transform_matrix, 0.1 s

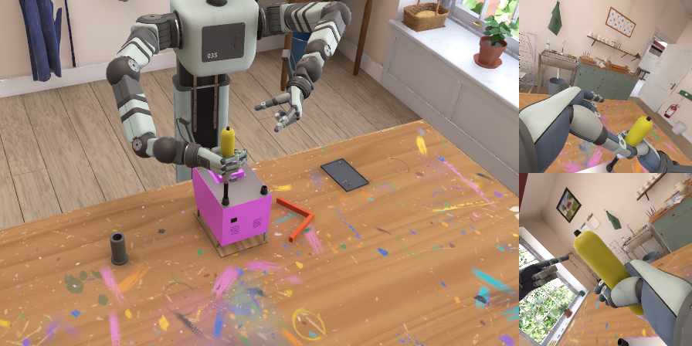R 687 -134 341, 2 100 6, 100 -2 1, 0, tips 11 47 97, 17 37 102, 4 33 100, -10 36 101. L 678 -74 430, 10 -94 -34, -99 -11 1, 61, tips 12 11 103, 13 -89 104, 5 -37 62, -8 -34 55. Base. Camera 1753 -579 1218, -71 32 -63, 37 93 7
right matrix: -0.013 1.000 0.016 0.687 -0.060 -0.017 0.998 -0.134 0.998 0.012 0.060 0.341; gripper: 0.000; thumb: 0.011 0.047 0.097; index: 0.017 0.037 0.102; middle: 0.004 0.033 0.100; ring: -0.010 0.036 0.101
left matrix: 0.041 -0.994 0.097 0.678 -0.334 -0.105 -0.937 -0.074 0.942 0.006 -0.336 0.430; gripper: 0.061; thumb: 0.012 0.011 0.103; index: 0.013 -0.089 0.104; middle: 0.005 -0.037 0.062; ring: -0.008 -0.034 0.055
base: 0.000 0.000 0.000

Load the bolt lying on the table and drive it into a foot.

right matrix: -0.013 1.000 0.016 0.688 -0.055 -0.017 0.998 -0.134 0.998 0.012 0.055 0.340; thumb: 0.016 0.064 0.087; index: 0.015 0.022 0.094; middle: 0.005 0.032 0.100; ring: -0.009 0.034 0.100
left matrix: 0.041 -0.994 0.098 0.678 -0.334 -0.106 -0.937 -0.074 0.942 0.006 -0.336 0.430
